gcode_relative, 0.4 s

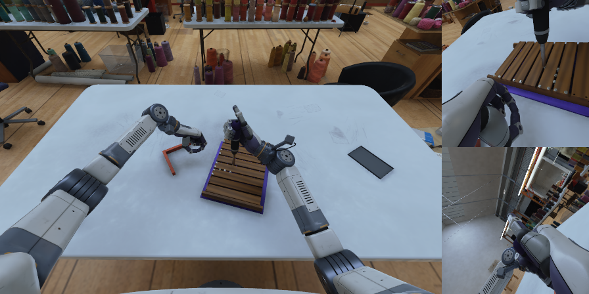R 545 3 244, -19 95 26, 97 14 19, 0, tips 67 95 78, 21 36 77, 5 35 75, -11 33 71, -29 45 71. L 605 96 55, -31 -17 -94, -49 87 0, 0, tips 18 -41 106, 20 -52 107, 7 -45 62, -10 -43 56, -22 -42 51. Base. Head 0 49. Camera 126 0 648, 65 0 -76, 0 -100 0

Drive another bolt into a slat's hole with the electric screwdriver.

T1 G91 G1 X-0.6 Y0.3 Z12.5 A-0.1 B-0.2 C0.0 S0.0
